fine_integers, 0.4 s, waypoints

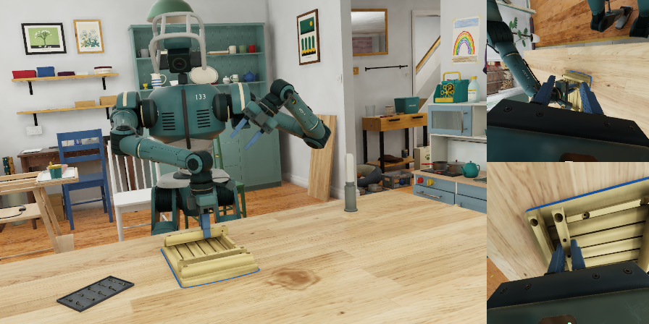R 532 36 48, 0 -1 -100, 97 24 -1, 12. L 375 173 290, 0 -70 -71, 0 71 -70, 48. Base. Camera 1754 44 447, -98 9 -16, 11 99 -8
53154,3582,4778,19375,24724,-107,1249,37473,17293,28989,4,29018,-11922,4784,0,0,0

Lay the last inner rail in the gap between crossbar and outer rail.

53160,3571,3813,19374,24718,-110,0,37473,17293,28989,6,29022,-11923,4784,-3,-8,-2
